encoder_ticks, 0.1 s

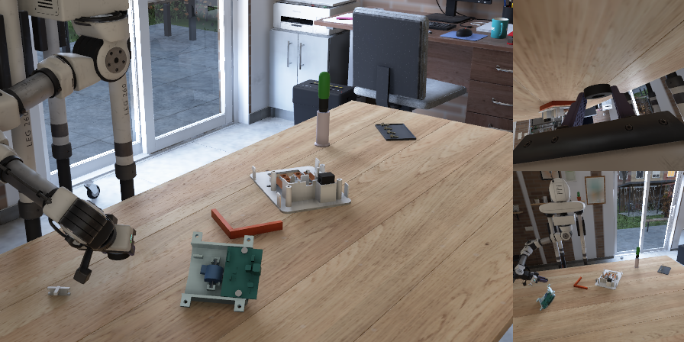R joints 94 80 -107 93 122 -99 60, 511 -227 54, -38 66 -65, -87 -50 0, 45. Torso joints 658. Base. Camera 1574 -1134 779, -57 73 -37, 79 61 0
3114,2957,833,3107,3431,918,2727,45,658,0,0,2048

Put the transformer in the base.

3122,2993,857,3139,3470,905,2751,35,656,0,0,2048
